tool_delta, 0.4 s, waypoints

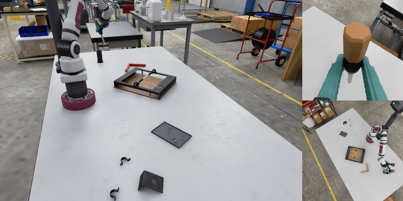R -362 317 1492, -43 61 66, 71 -22 67, 30. Camera 575, 1 52 86, 100 -1 0

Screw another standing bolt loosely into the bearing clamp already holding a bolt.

R475505419500484452470
